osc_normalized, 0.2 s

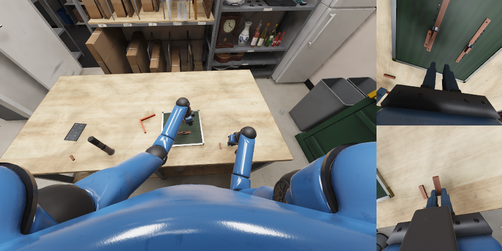R 418 -311 52, 17 8 -98, -15 -98 -11, 13. L 582 -43 89, 6 -20 -98, 97 24 1, 20. Base. Camera 98 -4 848, 52 -3 -86, -6 -100 0

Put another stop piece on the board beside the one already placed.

[0.180, 0.195, 0.102, 0.150, -0.215, 0.024, 1.00, 0.007, -0.099, 0.169, -0.288, 0.058, 0.289, 0.58, 0.000, 0.000, 0.000]
